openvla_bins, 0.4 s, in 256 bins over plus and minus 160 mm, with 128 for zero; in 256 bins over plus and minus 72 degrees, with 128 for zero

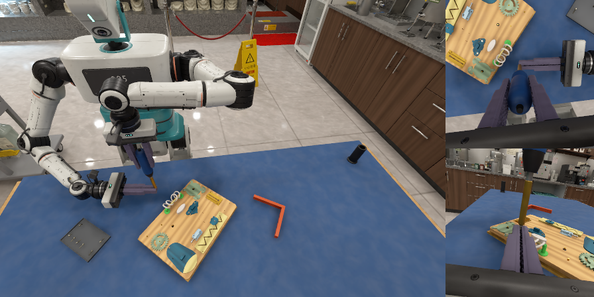R -268 159 776, 99 2 13, 8 74 -67, 2. L -255 49 654, -2 67 74, -99 11 -13, 32. Base. Camera 768, 2 -68 -73

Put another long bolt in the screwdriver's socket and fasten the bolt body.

128 128 128 128 128 128 0 128 129 129 128 128 128 45 128 128 128
